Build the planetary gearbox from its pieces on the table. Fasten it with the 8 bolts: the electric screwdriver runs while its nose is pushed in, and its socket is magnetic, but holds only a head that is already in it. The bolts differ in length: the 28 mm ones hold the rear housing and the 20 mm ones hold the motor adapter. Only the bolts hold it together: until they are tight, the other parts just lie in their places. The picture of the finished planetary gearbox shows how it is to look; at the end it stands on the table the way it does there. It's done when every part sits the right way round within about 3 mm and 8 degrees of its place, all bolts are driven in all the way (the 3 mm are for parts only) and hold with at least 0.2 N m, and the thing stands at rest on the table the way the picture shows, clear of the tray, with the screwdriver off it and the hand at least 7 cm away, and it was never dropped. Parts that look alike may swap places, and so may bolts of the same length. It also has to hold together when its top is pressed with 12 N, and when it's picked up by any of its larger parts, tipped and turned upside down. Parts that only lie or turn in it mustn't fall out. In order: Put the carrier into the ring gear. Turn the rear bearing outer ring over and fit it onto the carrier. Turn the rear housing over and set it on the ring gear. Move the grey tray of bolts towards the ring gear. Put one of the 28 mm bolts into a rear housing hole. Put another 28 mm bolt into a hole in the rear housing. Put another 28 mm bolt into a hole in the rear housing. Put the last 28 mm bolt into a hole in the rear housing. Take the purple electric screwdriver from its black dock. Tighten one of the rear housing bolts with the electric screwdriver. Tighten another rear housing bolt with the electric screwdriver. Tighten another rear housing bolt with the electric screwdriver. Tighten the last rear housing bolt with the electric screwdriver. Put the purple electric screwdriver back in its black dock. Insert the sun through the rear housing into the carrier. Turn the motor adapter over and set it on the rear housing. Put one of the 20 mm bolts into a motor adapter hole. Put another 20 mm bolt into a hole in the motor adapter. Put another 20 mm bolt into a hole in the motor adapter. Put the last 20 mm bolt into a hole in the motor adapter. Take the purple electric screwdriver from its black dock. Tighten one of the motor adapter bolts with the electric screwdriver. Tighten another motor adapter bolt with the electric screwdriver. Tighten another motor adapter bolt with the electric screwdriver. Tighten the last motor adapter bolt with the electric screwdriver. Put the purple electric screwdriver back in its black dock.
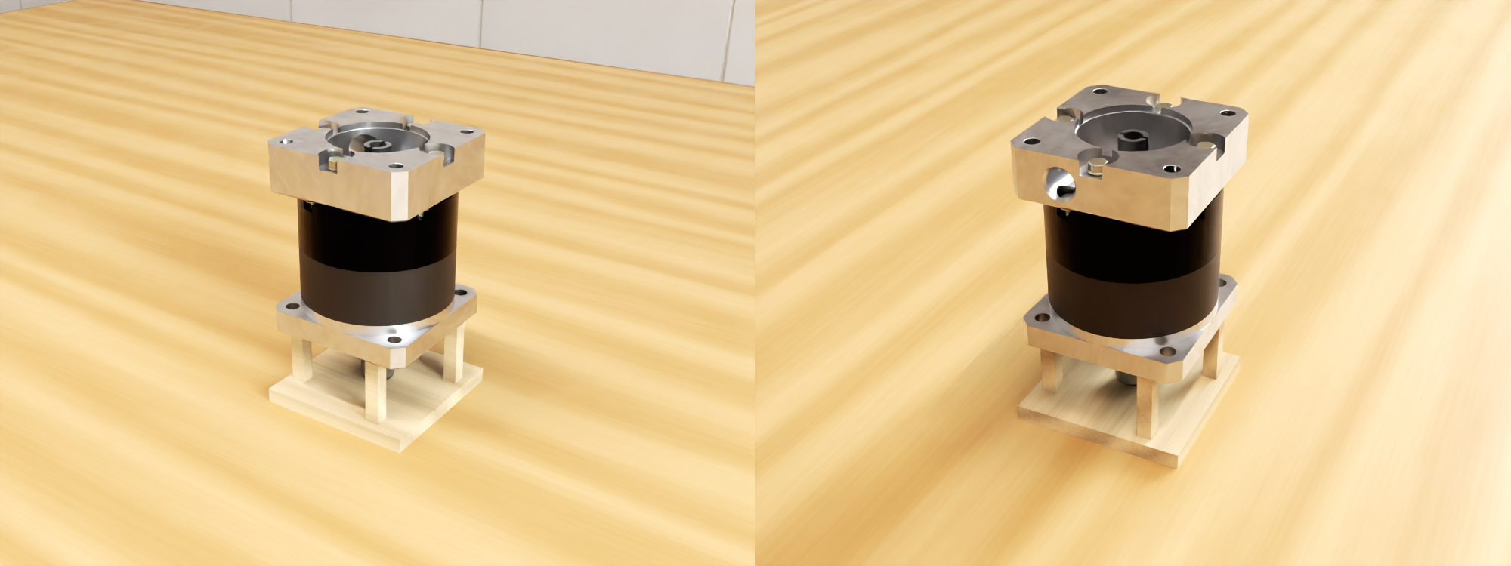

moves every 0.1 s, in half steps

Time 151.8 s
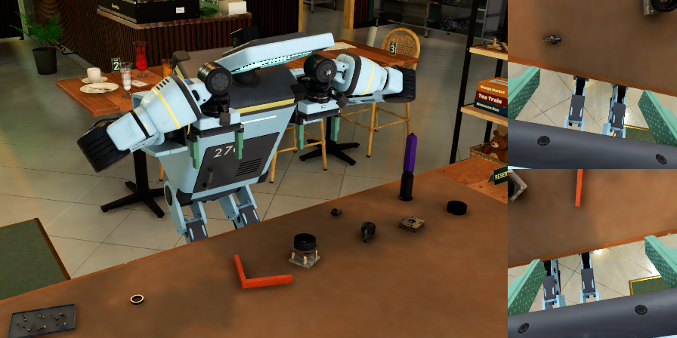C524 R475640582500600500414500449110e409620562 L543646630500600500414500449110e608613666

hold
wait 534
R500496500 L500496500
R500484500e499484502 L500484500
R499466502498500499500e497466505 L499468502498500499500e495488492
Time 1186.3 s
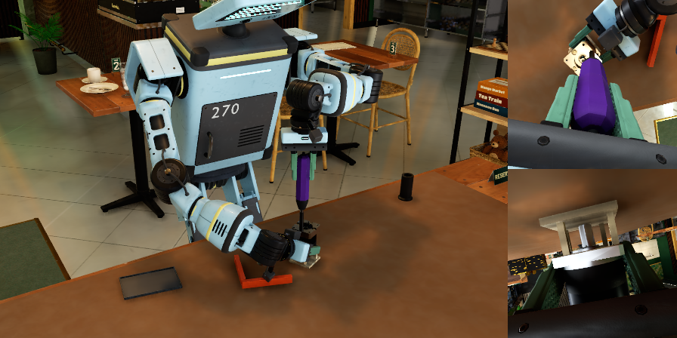C524 R534705587552543574418500557060e444653584 L529650580500600497400500498032e576605641

hold
hold
hold
L500508500
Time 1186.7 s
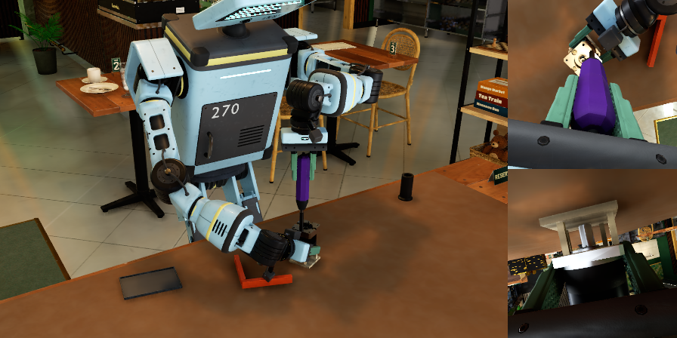C524 R534705587552543574418500557060e444653584 L529650580500600497400500498032e576606641

hold
hold
hold
hold
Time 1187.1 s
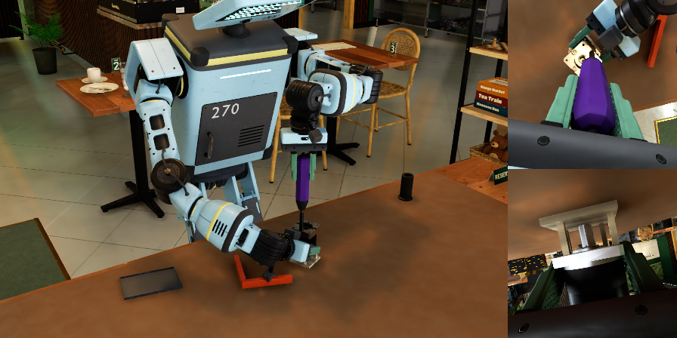C524 R534705587552543574418500557060e444653584 L529650580500600497400500498032e576606641

hold
hold
L502508501
hold
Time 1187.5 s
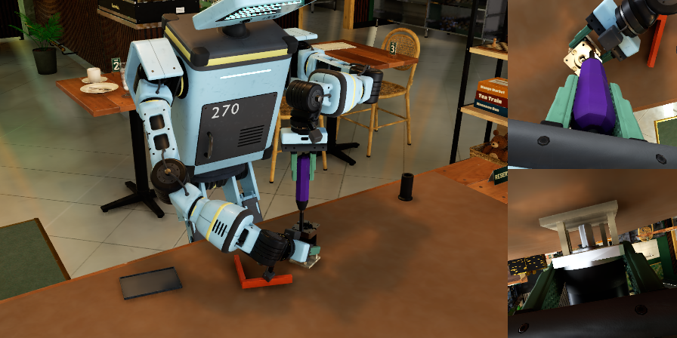C524 R534705587552543574418500557060e444653584 L529651580500600497400500498032e576606641

hold
L501506498
L499508497
hold
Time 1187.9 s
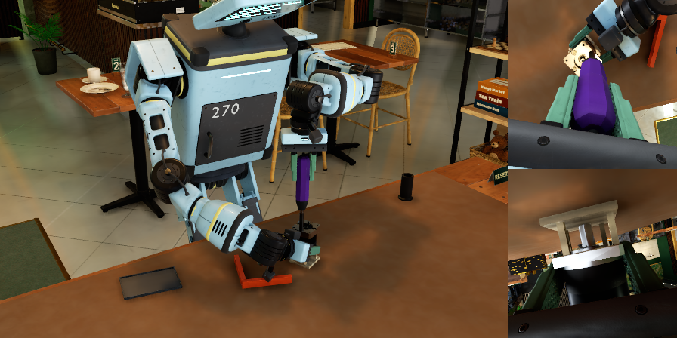C524 R534705587552543574418500557060e444653584 L529651580500600497400500498032e576606641

L500506500
L502506501
hold
hold
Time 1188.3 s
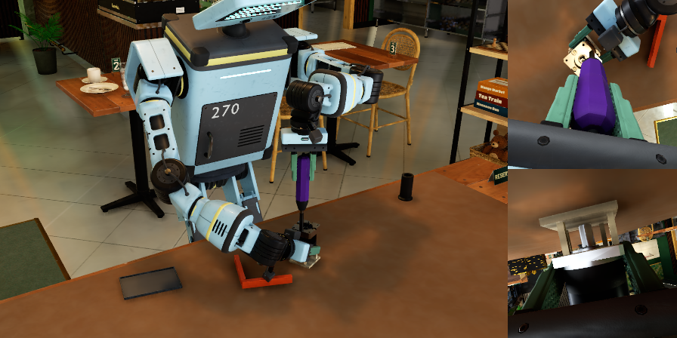C524 R534705587552543574418500557060e444653584 L529651580500600497400500498032e576606642

hold
hold
L503508499
hold
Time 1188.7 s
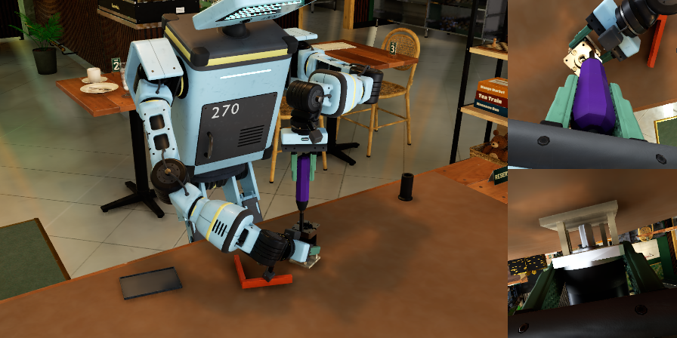C524 R534705587552543574418500557060e444653584 L529651580500600497400500498032e576606642

L501508498
hold
hold
hold
L501508498
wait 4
